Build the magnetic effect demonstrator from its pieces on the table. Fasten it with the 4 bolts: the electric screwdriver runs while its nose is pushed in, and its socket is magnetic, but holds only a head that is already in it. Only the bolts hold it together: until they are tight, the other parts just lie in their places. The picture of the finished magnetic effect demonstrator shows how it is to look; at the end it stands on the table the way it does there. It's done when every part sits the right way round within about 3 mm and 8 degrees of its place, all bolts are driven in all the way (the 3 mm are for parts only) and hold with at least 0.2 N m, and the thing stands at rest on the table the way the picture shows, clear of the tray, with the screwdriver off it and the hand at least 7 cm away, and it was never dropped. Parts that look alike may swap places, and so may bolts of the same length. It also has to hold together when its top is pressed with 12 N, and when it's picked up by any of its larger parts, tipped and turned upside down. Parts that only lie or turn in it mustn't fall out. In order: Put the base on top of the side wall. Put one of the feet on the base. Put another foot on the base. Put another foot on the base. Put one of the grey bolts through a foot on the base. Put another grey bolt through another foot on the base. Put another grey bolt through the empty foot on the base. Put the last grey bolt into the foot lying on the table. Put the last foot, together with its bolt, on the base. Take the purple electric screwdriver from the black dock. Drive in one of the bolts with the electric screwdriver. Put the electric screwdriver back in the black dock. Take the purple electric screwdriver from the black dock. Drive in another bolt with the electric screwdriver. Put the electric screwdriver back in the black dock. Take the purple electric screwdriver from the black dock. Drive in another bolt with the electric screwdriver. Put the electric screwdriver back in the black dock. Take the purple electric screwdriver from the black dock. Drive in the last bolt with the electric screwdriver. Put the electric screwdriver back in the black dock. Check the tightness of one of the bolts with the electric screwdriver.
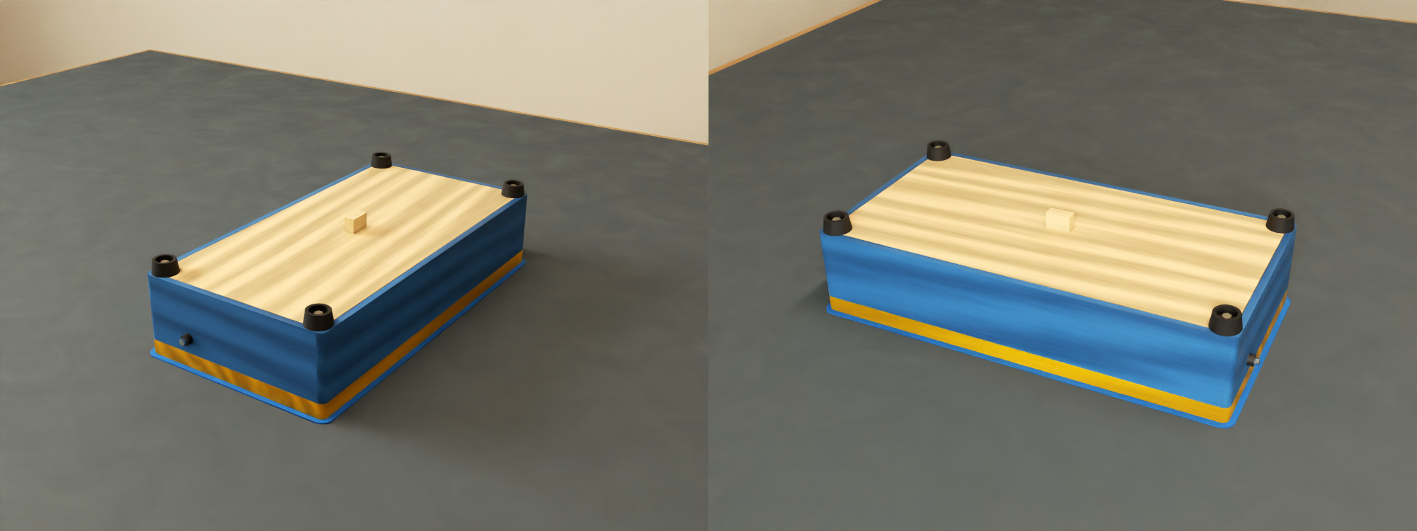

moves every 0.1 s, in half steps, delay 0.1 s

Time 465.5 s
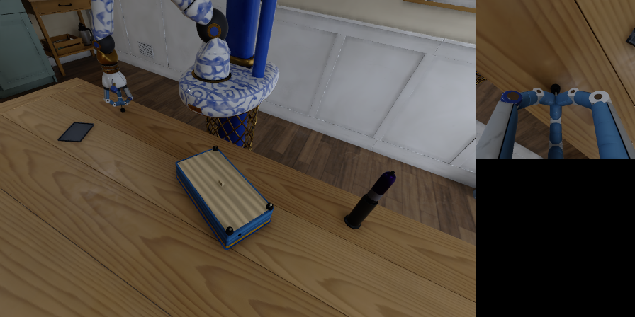C543 R387637469500600500401500516000t500492632i507505632m494504632e420499464

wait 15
R500504500
R500508502
R500510502
R500510500
R500508500
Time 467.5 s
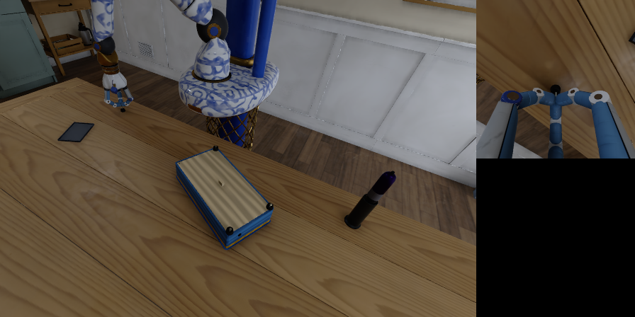C543 R387638469500600500401500516000t500492632i507505632m494504632e419501464

R500508502
R500506502
R500504502
R500504502
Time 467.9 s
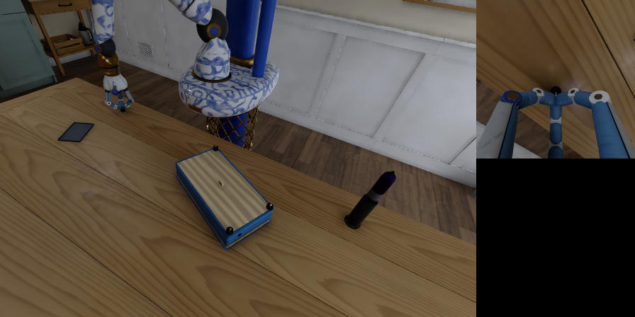C543 R387640469500600500401500516000t500492632i507505632m494504632e418502464

R500504502
R500504502
R500504500
R500504498
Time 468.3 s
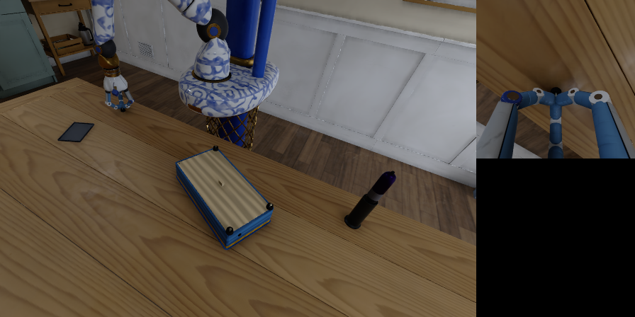C543 R387641470500600500401500516000t500492632i507505632m494504632e417502465

hold
hold
Rm505500498
hold
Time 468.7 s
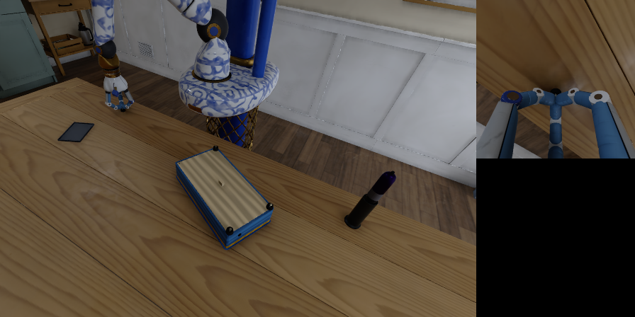C543 R387641470500600500401500516000t500492632i507505632m493504632e417502465

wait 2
Ri498499498m502500499
Rt500499500i501500500m499500500
Ri501501500m499501500
Ri500500501m499500500
Rt500499500i501500500m499500500
Rt500497500i502501500m498501500
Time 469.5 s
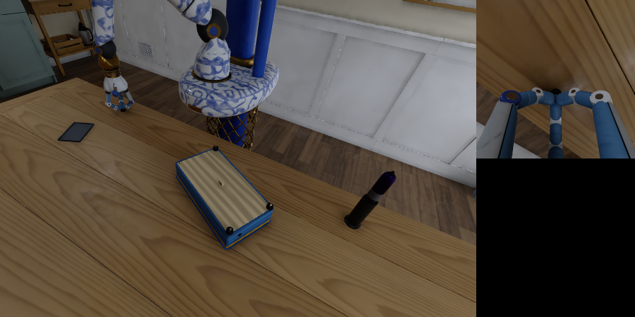C543 R387641469500600500401500516003t500490632i508505632m492504632e417503465

Rt500495500i504502500m496503500
Rt500496500
hold
Rm498501501
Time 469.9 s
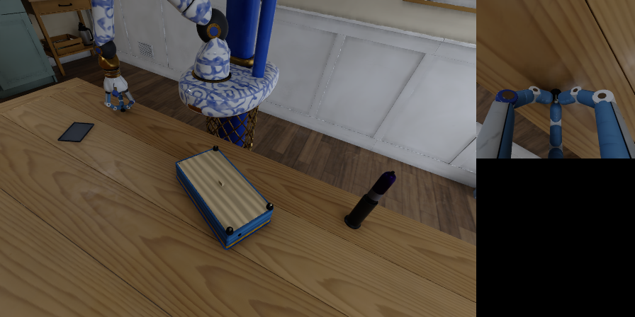C543 R387641469500600500401500516011t500486632i511507632m489507632e417503465

Rt500496500i504502500m496502501
Rm496502501
hold
Rt500499500
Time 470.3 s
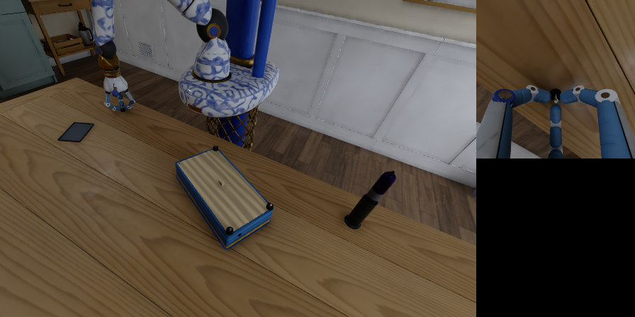C543 R387641469500600500401500516019t500482633i515509632m485509633e417503465

R500504500t500497500i503501501m497501500
R500510498
R500512498m498501500
R500510500i501501500
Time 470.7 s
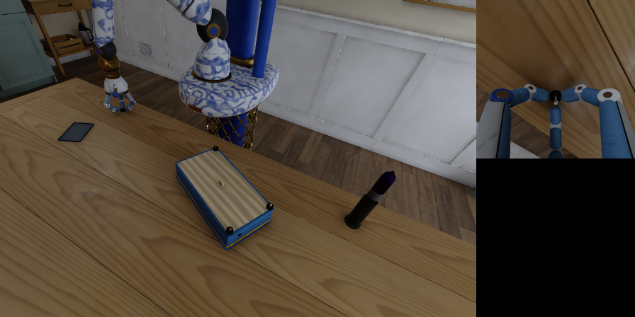C543 R387643469500600500401500516024t500480632i517510633m483510633e416504464

R500510500
R500510500
hold
R500502500
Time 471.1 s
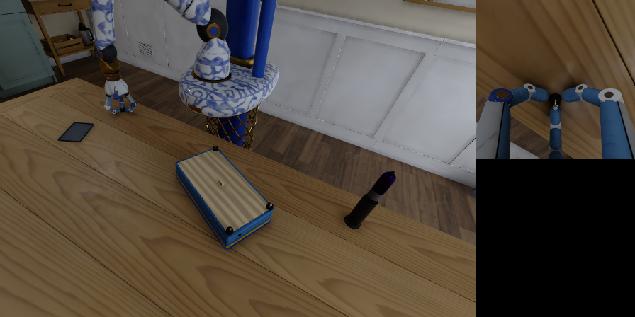C543 R387645469500600500401500516025t500479632i518510633m483510633e415505465

Rt500502500i499499500m501499500
Rt500505500i496497500m504498500
Rt500505500
Rt500505500i496498500m504498500
Rt500504500i495498500m505497500
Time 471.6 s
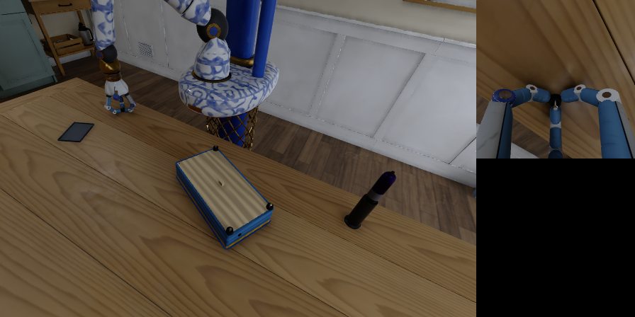C543 R387645469500600500401500516017t500484633i514508633m486508633e415505465

Rt500499500i495498500m501500500
Rt500500499i498499498m502499498
Rt500502497i496497496m505497496
Rt500504497i496497495m506496495
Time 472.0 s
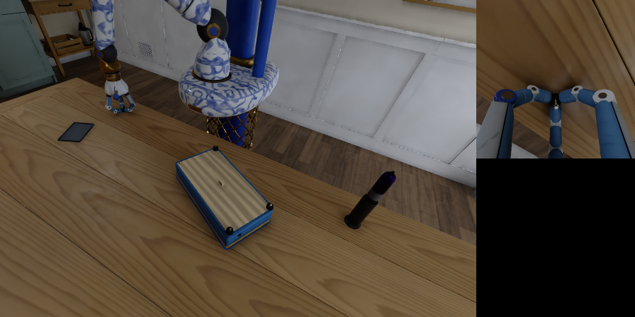C543 R387645469500600500401500516015t500484633i513507633m486508633e415505465

Ri496498497m505497497
hold
hold
hold
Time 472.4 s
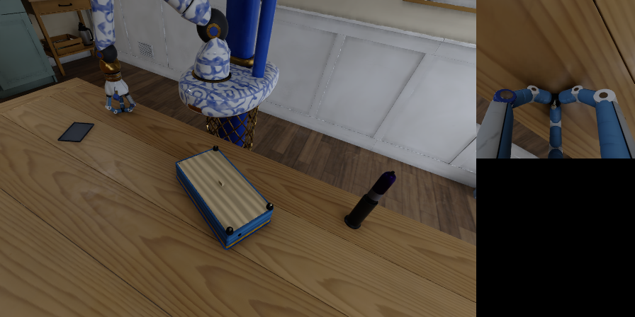C543 R387645469500600500401500516014t500485632i513507632m487508632e415505465

hold
hold
hold
hold
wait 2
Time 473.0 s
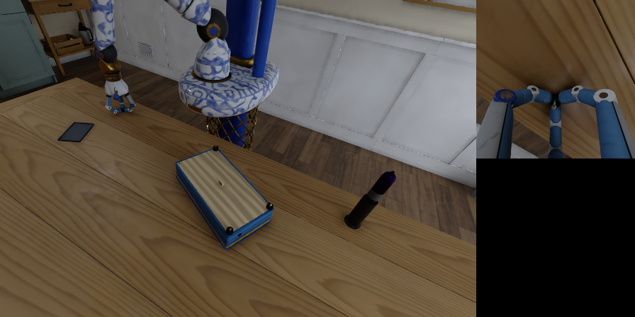C543 R387645469500600500401500516014t500485632i513507632m487508632e415505465

hold
hold
Rm505496497
hold
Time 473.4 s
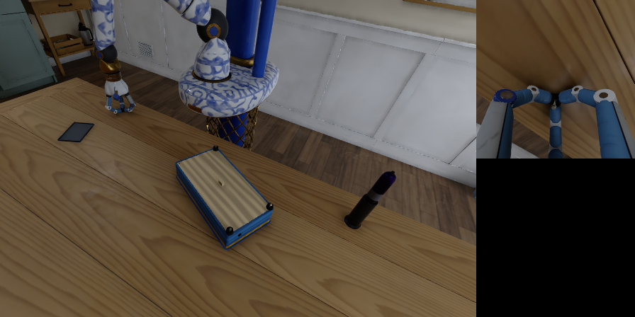C543 R387645469500600500401500516014t500485632i513507632m487508632e415505465

hold
hold
Ri496497497
hold
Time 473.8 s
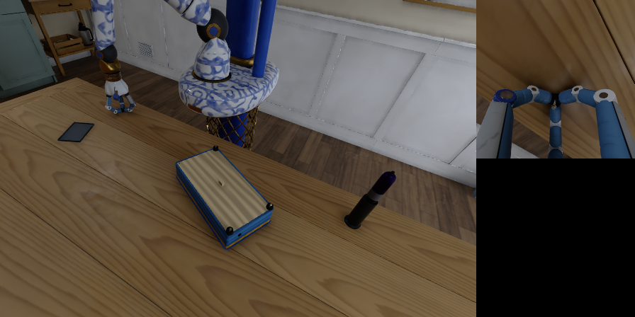C543 R387645469500600500401500516014t500484632i513507632m487507632e415505465

hold
hold
hold
hold
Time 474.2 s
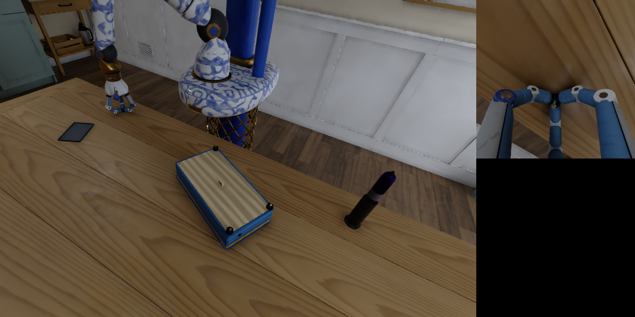C543 R387645469500600500401500516014t500484632i513507632m487507632e415505465

hold
hold
hold
hold
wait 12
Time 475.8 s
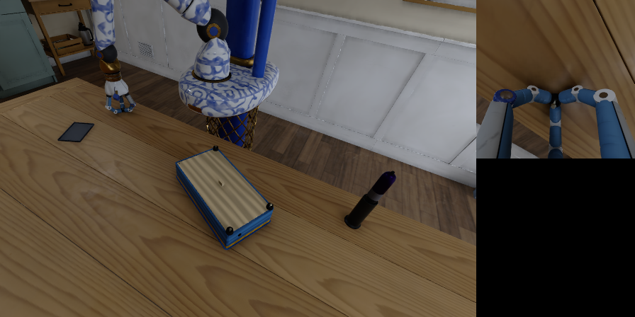C543 R387645469500600500401500516014t500484632i513507632m487507632e415505465

hold
hold
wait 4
R500494500i496497498
R500490500
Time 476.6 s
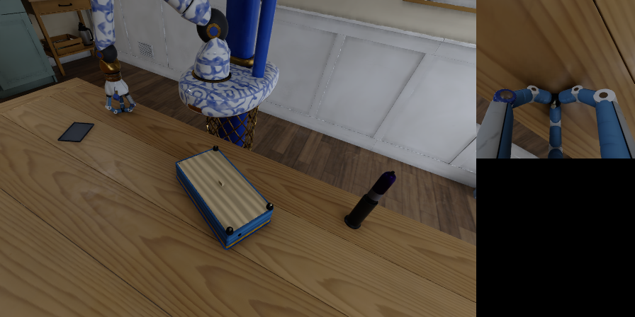C543 R387644469500600500401500516014t500484632i513507632m487507632e415505465

R500486500
R500486500
R500486500
R500486500
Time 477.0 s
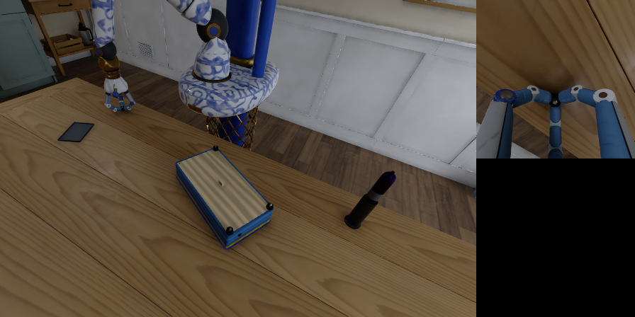C543 R387642469500600500401500516014t500484632i513506632m487507632e417503464

R500482498i496498497
R502476496m504496496
R507474493
R509474487
